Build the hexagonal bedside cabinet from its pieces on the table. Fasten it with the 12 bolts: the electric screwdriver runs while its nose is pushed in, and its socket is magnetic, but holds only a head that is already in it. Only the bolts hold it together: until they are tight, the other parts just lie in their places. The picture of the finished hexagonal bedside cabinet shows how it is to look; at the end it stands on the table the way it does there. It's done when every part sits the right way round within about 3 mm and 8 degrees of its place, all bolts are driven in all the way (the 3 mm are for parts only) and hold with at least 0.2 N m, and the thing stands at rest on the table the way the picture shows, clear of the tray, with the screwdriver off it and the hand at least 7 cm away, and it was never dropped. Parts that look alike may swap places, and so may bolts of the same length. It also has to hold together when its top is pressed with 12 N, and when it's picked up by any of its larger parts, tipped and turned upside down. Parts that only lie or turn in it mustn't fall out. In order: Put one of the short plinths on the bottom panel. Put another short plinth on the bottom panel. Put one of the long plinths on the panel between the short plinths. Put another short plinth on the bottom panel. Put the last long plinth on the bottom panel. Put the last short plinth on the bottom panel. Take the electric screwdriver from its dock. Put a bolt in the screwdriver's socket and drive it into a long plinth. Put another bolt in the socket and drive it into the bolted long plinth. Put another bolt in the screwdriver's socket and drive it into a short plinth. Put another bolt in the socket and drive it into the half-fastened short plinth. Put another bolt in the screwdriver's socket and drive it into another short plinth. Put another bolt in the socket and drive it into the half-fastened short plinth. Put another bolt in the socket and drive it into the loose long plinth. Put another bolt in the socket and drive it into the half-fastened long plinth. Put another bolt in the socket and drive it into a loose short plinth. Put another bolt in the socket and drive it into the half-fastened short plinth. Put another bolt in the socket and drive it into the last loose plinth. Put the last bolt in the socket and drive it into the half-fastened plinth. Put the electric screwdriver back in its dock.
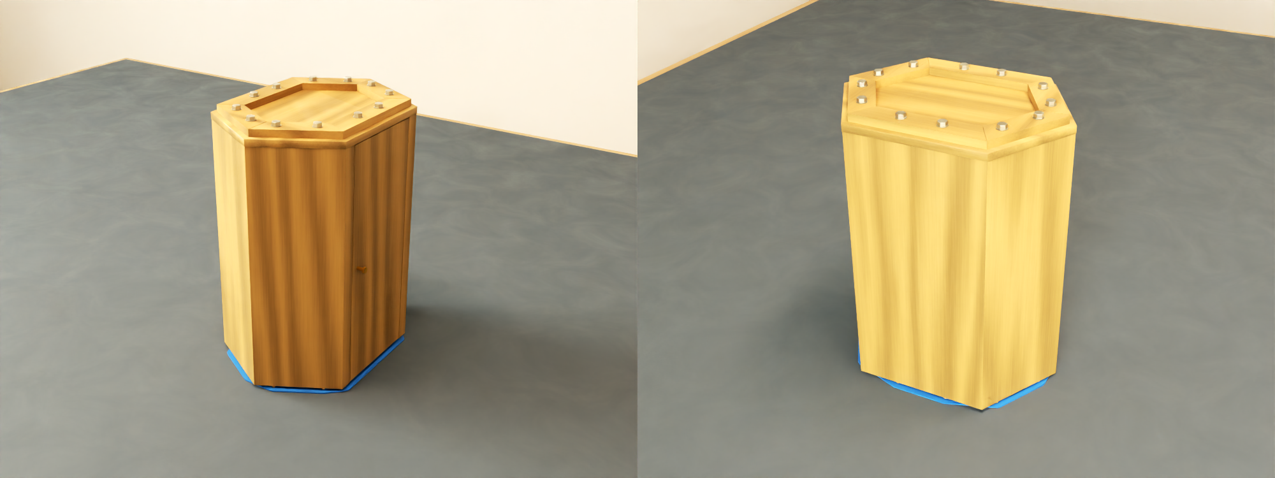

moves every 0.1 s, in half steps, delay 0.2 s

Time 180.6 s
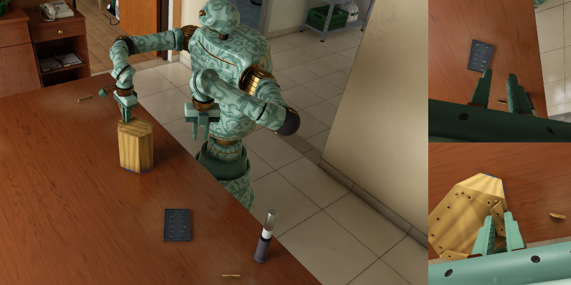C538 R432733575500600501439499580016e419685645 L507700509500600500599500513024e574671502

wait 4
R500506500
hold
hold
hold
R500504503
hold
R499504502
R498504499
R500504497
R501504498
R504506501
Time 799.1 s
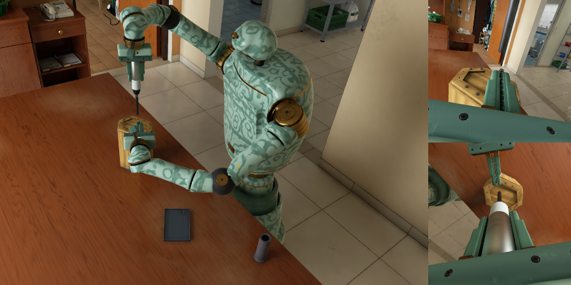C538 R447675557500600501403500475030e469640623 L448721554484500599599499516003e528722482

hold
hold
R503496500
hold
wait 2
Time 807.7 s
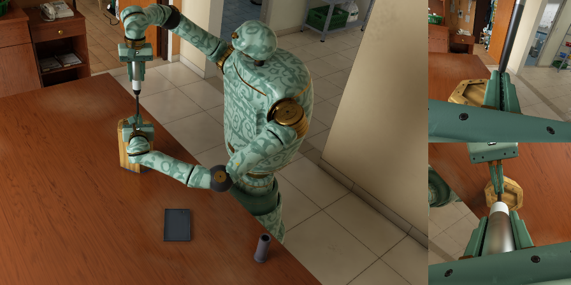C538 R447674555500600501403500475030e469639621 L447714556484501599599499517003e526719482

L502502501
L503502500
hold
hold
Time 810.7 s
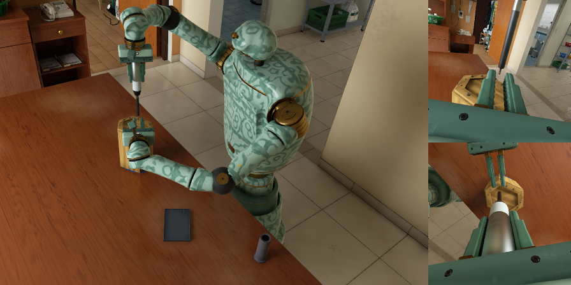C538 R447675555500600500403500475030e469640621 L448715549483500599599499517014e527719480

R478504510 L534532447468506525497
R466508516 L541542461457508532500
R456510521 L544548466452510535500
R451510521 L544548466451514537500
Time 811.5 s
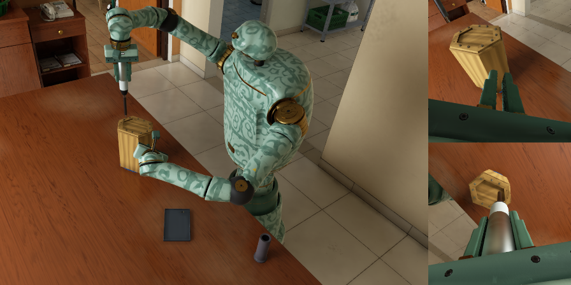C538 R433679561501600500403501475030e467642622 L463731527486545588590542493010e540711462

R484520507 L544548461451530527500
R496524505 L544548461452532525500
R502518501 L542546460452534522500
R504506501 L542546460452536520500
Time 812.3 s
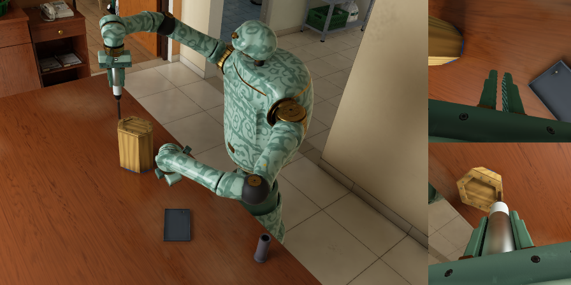C538 R428686563500600500403500475030e465647623 L480751510494589545552542425010e548699452

L539538460458544504500
L538542461460542501500
L533548467466534500500
L523550475474526499500
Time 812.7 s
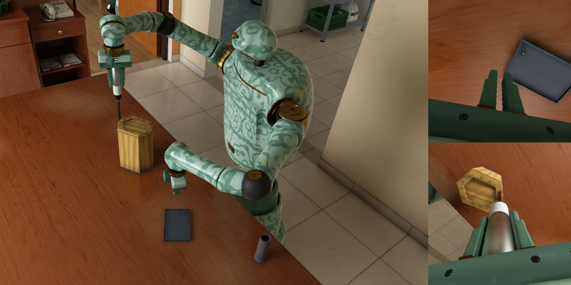C538 R428686563500600500403500475030e465647623 L489760502499599516522516404010e548694451

L514550486484514500500
L507550495
L503540500
L503526500500502500500
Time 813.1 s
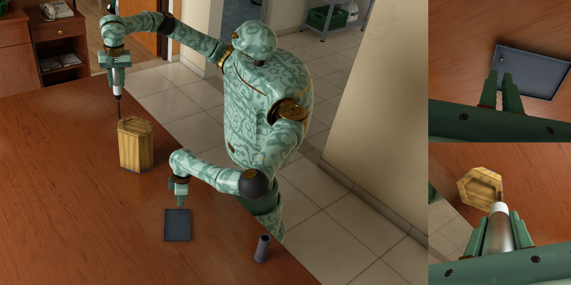C538 R428686563500600500403500475030e465646623 L493771497500600500507500400010e547694452

L501512498
L500504500500500500500
L502500501
hold
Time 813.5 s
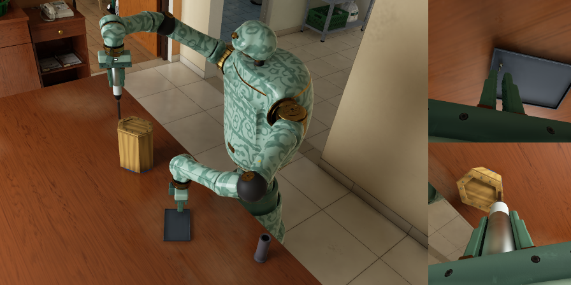C538 R428686563500600500403500475030e465646623 L493776497500600500506500400010e546697453

hold
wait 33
R501502498 L500502500
R501510498 L498510499
R504516498 L498516499
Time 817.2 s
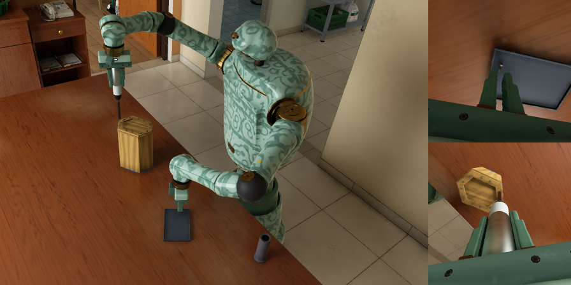C538 R428686563500600500403500475030e465647623 L493776497500600500506500400010e546697453

R503516500 L500516500500502500500
R502512501 L502514501
R502508501 L502510501
R504506501 L502508501
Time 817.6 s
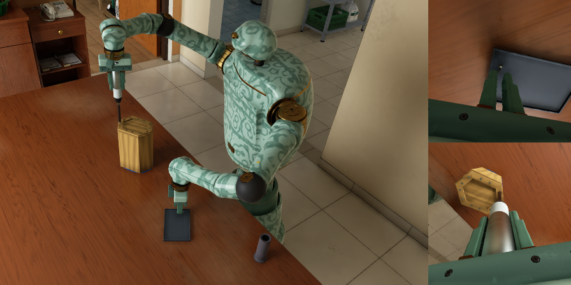C538 R428689563500600500403500475030e464648623 L493779497500600500506500400010e546699454

R504506501 L502508501
R503506500 L503508500
R500506500
hold
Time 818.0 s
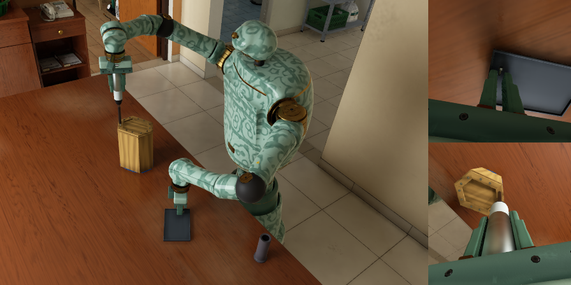C538 R428691563500600500403500475030e463649624 L493780497500600500506500400009e546700454

R500504500 L503508500500500500497
hold
hold
R498504499 L503506497498500499497
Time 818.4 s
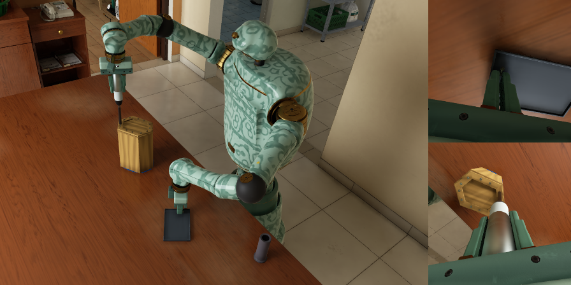C538 R428692563500600500403500475030e463650624 L493780497499600501505501400004e546700454

hold
hold
hold
hold
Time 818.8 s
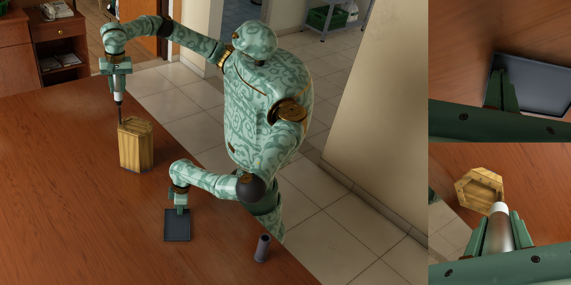C538 R428692563500600500403501475030e463650624 L493781497500600500506500400001e546700454

L500500500500500500509
hold
hold
hold
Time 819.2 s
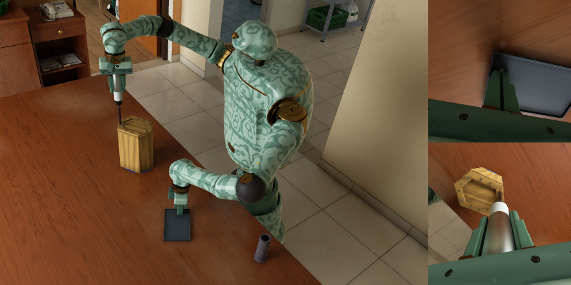C538 R428692563500600500403501475030e463650624 L493781497500600500506500400002e546700454

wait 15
R500500500
hold
R501500498
hold
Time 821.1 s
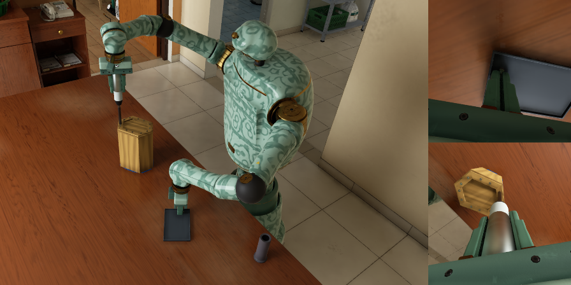C538 R428691563500600500403501475030e463650624 L493781497500600500506500400003e546700454

R503500497
hold
hold
hold
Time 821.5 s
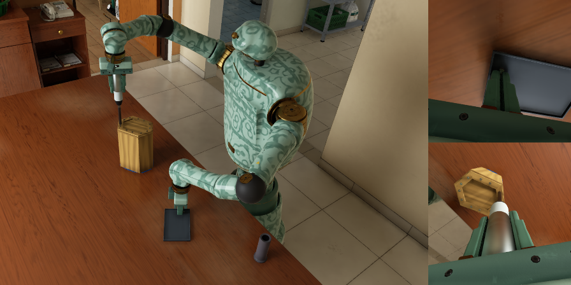C538 R428692562500600501403500475030e463650624 L493781497500600500506500400003e546700454

hold
R501496498
hold
R502500501
R502500504
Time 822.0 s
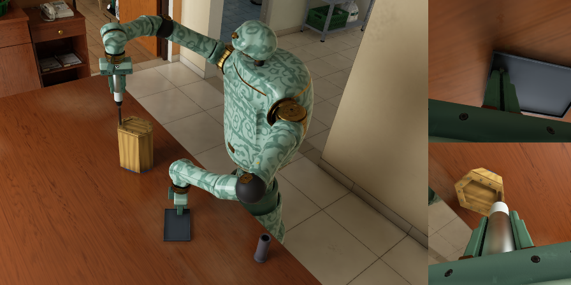C538 R428692562500600501403500475030e463650624 L493781497500600500506500400003e546700454

R500500506
hold
hold
hold
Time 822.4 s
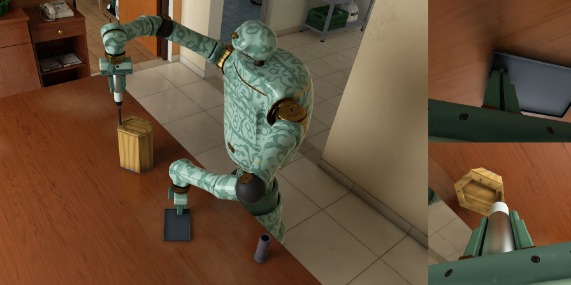C538 R428692563500600500403500475030e463650625 L493781497500600500506500400003e546700454

hold
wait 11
R503502500 L500494500
R503506500 L500484500
R500508500 L499468502502498501500
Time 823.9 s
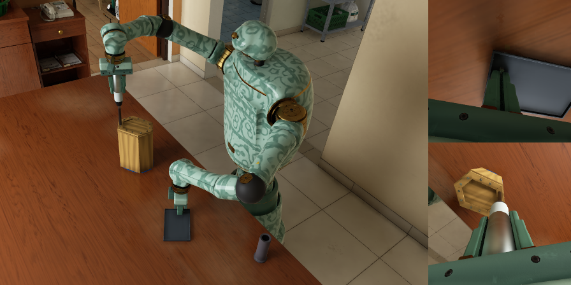C538 R428692563500600500403500475030e463650625 L493781497500600500506500400003e546700454

R500508500 L495458506506492500500
R500512500 L486454514517482499500
R500512500 L476454522527472499500
R500510500 L470456527535462498500
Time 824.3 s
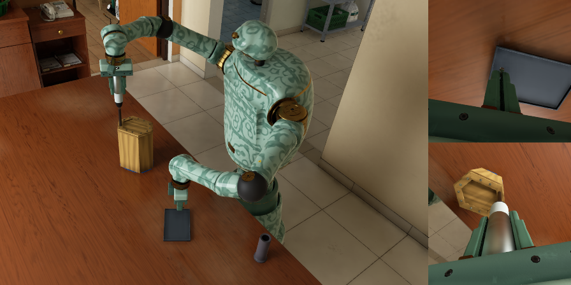C538 R428694563500600500403500475030e462651625 L492774498500600503509503401003e546697453

L464456533541458498500
L463456534544456495500
L460452535546456492500
R500508503 L460448535546458489500
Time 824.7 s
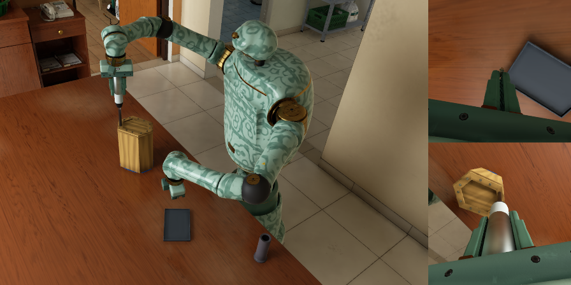C538 R429694562500600500403500475030e462651625 L485765504497596529536528411003e548698452

L460446532546460486500
L461446530545462483500
L461448530546464479500
R499508502 L463450532546466476500
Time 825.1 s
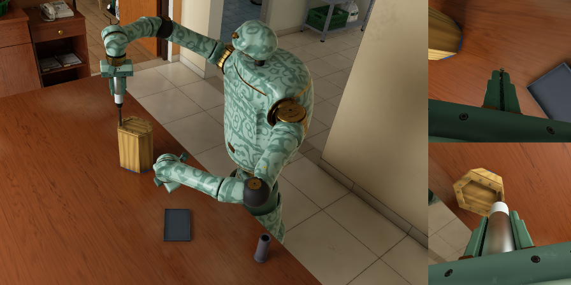C538 R429694563500600500403500475030e462651625 L477754510492582557563548440003e549703453

L462448533548468475500
L462448533547472472500
L460446532549474470500
R499508502 L459444530548478468500
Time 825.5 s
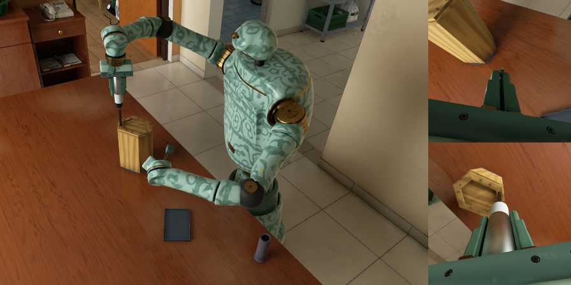C538 R429694563500600500403500475030e462651625 L469743517488560579583549475003e546707456

L461444530550480466500
L460446529548484465500
R500508500 L461448527548486465500
R500510500 L464448527547490466500
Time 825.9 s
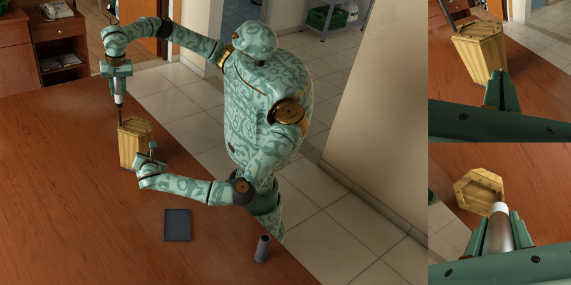C538 R428694563500600500403500475030e462651625 L461731523486532594595531504003e541712462

L469454521541492470500
L477466515529496478500
L484480510517496486500
L492490506508498494500
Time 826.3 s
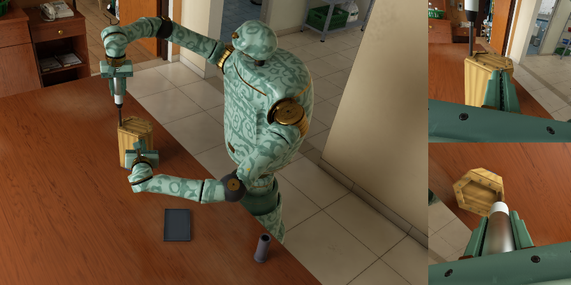C538 R429695563500600500403500475030e462651625 L453721528484505599599504515003e535716469

hold
hold
R500508500
hold
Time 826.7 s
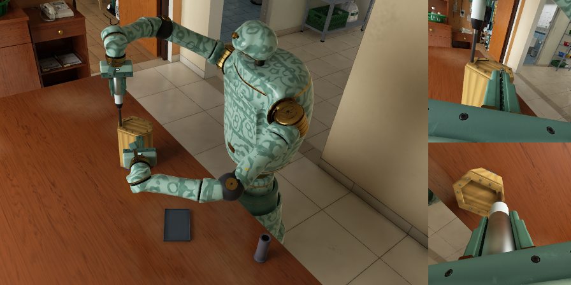C538 R429695563500600500403500475030e462651625 L452719529483500599599499517003e533717471

hold
R500508500
hold
R500510500
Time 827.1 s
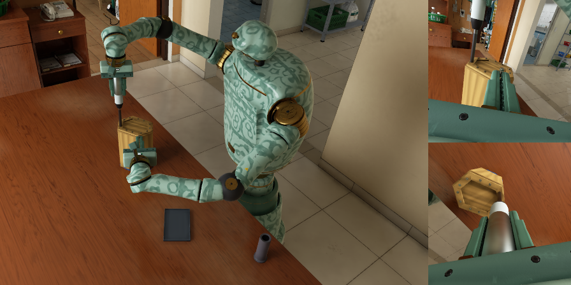C538 R429695562500600500403500475030e462652625 L452719529483500599599499517003e533717471

hold
R499508502
hold
R499508502
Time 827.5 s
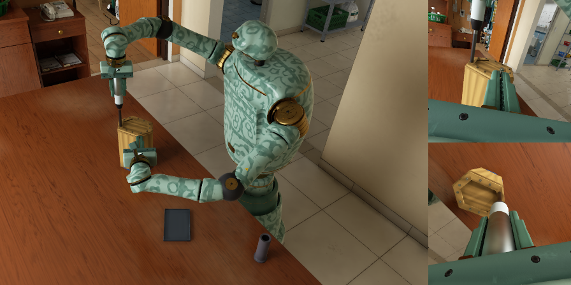C538 R429695562500600500403500475030e462652625 L452719529483500599599499517003e533717471

hold
hold
R499508502
hold
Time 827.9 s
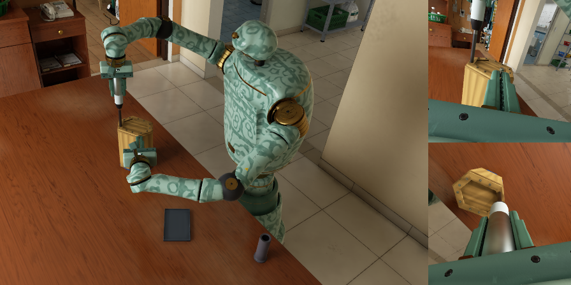C538 R428695563500600500403500475030e462652625 L452719529483500599599499517003e533717471

R499510502
hold
R499508502
hold
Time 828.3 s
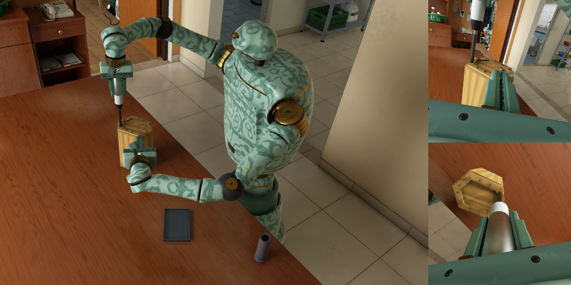C538 R428695563500600500403500475030e462652625 L452719529483500599599499517003e533717471

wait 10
R499504502
R499494502
R500482503
R503466503
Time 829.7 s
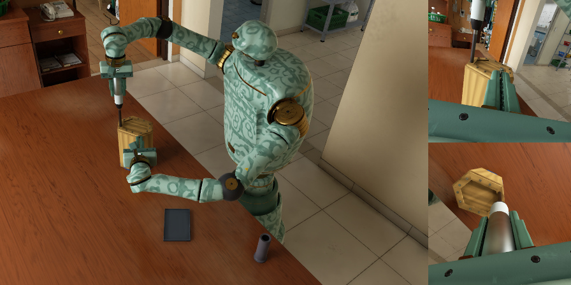C538 R428695563500600500403500475030e462652625 L452719529483500599599499517003e533717471

R504442501 L502498504
R507428498 L502498510
R511428496 L499500520
R522442492 L495502537
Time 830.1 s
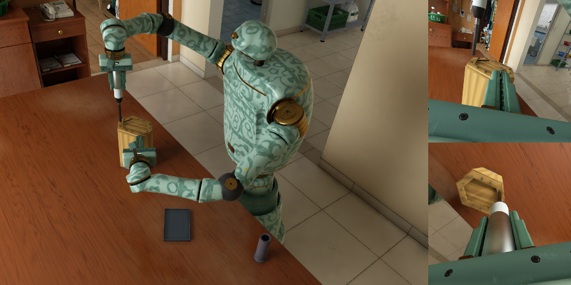C538 R429687563500600500403500475030e464648624 L452719530483500599599499517003e533717471

R537458487e510482495 L494502550
R552476481 L492500556
R561486478 L491498558
R561494478 L489502559
